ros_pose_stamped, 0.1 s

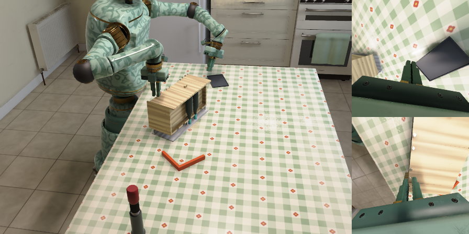R 311 -387 957, 0 0 -100, 100 -9 0, 11. L 489 105 855, -22 -38 -90, 60 67 -43, 2. Base. Camera 699 -1741 1723, -18 82 -54, 98 19 -4
right_pose: {position: {x: 0.3114, y: -0.3873, z: 0.9566}, orientation: {x: -0.738, y: -0.675, z: 0.000, w: 0.001}}
right_gripper: {position: 0.0105}
left_pose: {position: {x: 0.4894, y: 0.1046, z: 0.8553}, orientation: {x: -0.340, y: -0.913, z: 0.224, w: 0.037}}
left_gripper: {position: 0.0017}
base: {forward: 0.0000, left: 0.0000, turn_left: 0.000}

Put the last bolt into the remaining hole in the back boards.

right_pose: {position: {x: 0.3116, y: -0.3873, z: 0.9567}, orientation: {x: -0.738, y: -0.675, z: 0.001, w: 0.000}}
left_pose: {position: {x: 0.4764, y: 0.0944, z: 0.8794}, orientation: {x: -0.450, y: -0.838, z: 0.301, w: -0.063}}
left_gripper: {position: 0.0001}
